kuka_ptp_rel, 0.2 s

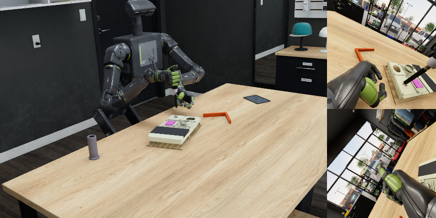R joints 18 35 -15 124 -10 -46 139, 564 -228 280, 79 60 11, 60 -80 -2, 0, tips 64 96 80, 22 32 66, 5 28 63, -11 27 62, -28 39 72. L joints 51 7 -80 95 -2 -61 140, 499 -178 65, 27 -82 -51, -93 -36 9, 2, tips 17 -34 106, 18 -59 108, 7 -43 74, -10 -40 66, -21 -39 60. Torso joints 337. Base. Camera 1712 -1724 731, -62 71 -32, 76 64 -6

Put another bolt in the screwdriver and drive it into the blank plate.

R: PTP_REL {A1 -3.89, A2 0.46, A3 0.96, A4 2.24, A5 -3.93, A6 1.39, A7 -1.01}
R: SET_thumb({thumb_x -2.0, thumb_y 1.0, thumb_z -1.0})
L: PTP_REL {A1 0.03, A2 -0.01, A3 0.01, A4 -0.04, A5 0.06, A6 0.03, A7 -0.02}
L: GRIP(2.1)
